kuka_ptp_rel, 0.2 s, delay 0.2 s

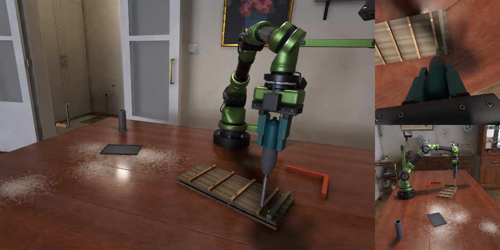R joints -17 38 -1 63 -28 94 10, 504 148 196, 2 -1 -100, 37 93 0, 34. Camera 1030 119 371, -91 -30 -27, -32 95 3

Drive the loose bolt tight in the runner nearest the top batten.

GRIP(23.8)
